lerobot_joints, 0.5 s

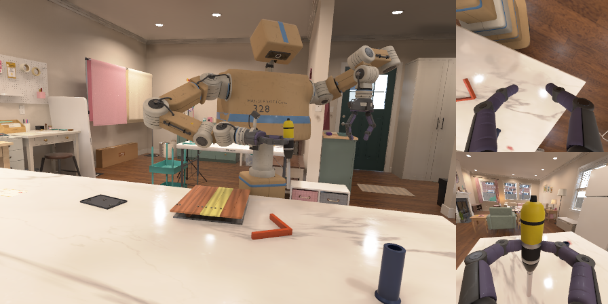R joints 51 56 -88 121 24 -11 145, 464 -115 284, 70 72 -2, 72 -70 0, 25, tips 0 -22 130, 0 19 130. L joints 127 38 -108 122 -80 27 77, 331 257 289, 0 0 -100, 8 100 0, 47, tips 0 32 146, 0 -32 147. Torso joints 516. Base. Camera 1216 -539 378, -95 28 -16, 28 96 4
{"right_j1.pos": 51.4, "right_j2.pos": 56.4, "right_j3.pos": -88.5, "right_j4.pos": 120.6, "right_j5.pos": 24.4, "right_j6.pos": -10.9, "right_j7.pos": 145.0, "right_grip.pos": 19, "right_thumb_x.pos": 0.0, "right_thumb_y.pos": -21.9, "right_thumb_z.pos": 129.8, "right_index_x.pos": 0.0, "right_index_y.pos": 19.2, "right_index_z.pos": 130.3, "left_j1.pos": 127.4, "left_j2.pos": 38.5, "left_j3.pos": -107.9, "left_j4.pos": 122.0, "left_j5.pos": -79.5, "left_j6.pos": 26.6, "left_j7.pos": 77.3, "left_grip.pos": 37, "left_thumb_x.pos": 0.0, "left_thumb_y.pos": 31.7, "left_thumb_z.pos": 146.1, "left_index_x.pos": 0.0, "left_index_y.pos": -31.5, "left_index_z.pos": 146.6, "t1.pos": 516.1, "forward.pos": 0.0, "left.pos": 0.0, "turn_left.pos": 0.0}

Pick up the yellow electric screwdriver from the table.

{"right_j1.pos": 51.9, "right_j2.pos": 45.1, "right_j3.pos": -89.5, "right_j4.pos": 121.6, "right_j5.pos": 21.9, "right_j6.pos": -20.1, "right_j7.pos": 140.7, "right_grip.pos": 8, "right_thumb_x.pos": 0.0, "right_thumb_y.pos": -8.1, "right_thumb_z.pos": 122.6, "right_index_x.pos": 0.0, "right_index_y.pos": -2.2, "right_index_z.pos": 117.6, "left_j1.pos": 129.4, "left_j2.pos": 19.2, "left_j3.pos": -109.4, "left_j4.pos": 114.6, "left_j5.pos": -68.8, "left_j6.pos": 30.1, "left_j7.pos": 71.9, "left_grip.pos": 37, "left_thumb_x.pos": 0.0, "left_thumb_y.pos": 31.6, "left_thumb_z.pos": 146.1, "left_index_x.pos": 0.0, "left_index_y.pos": -31.2, "left_index_z.pos": 146.6, "t1.pos": 515.9, "forward.pos": 0.1, "left.pos": 0.2, "turn_left.pos": 0.0}
